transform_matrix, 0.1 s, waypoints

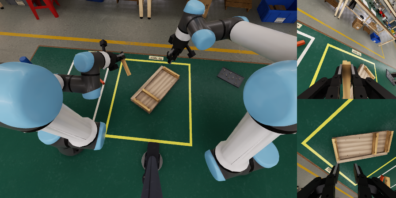R 514 -61 184, -5 18 -98, -78 61 15, 36. L 487 221 182, 70 -30 -65, 14 -84 53, 18. Camera -96 7 845, 47 5 -88, 11 -99 0
right matrix: -0.629 -0.776 -0.050 0.514 -0.770 0.613 0.176 -0.061 -0.105 0.149 -0.983 0.184; gripper: 0.036
left matrix: 0.704 0.139 0.696 0.487 0.459 -0.837 -0.297 0.221 0.542 0.529 -0.653 0.182; gripper: 0.018

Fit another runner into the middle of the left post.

right matrix: -0.695 -0.714 -0.086 0.483 -0.701 0.646 0.303 -0.053 -0.160 0.271 -0.949 0.225; gripper: 0.045
left matrix: 0.716 0.107 0.690 0.482 0.506 -0.760 -0.407 0.148 0.481 0.641 -0.598 0.193; gripper: 0.010
